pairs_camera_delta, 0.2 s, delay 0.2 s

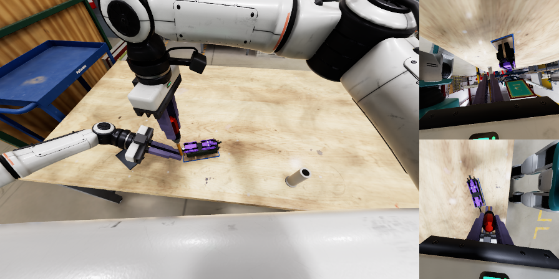R -104 -27 401, -1 56 83, -22 81 -55, 30. L -116 60 532, 92 31 23, 14 -82 55, 9. Base. Head -2 56. Camera 584, 0 -56 -83

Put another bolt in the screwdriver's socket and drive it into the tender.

R: position x=+0 y=-1 z=-1 rotation rx=-0.1 ry=+0.2 rz=-0.2 grip=-10 | L: position x=-10 y=-2 z=-1 rotation rx=+0.0 ry=-0.2 rz=-0.2 grip=+1 | base forward=+0 left=+0 turn_left=+0.0
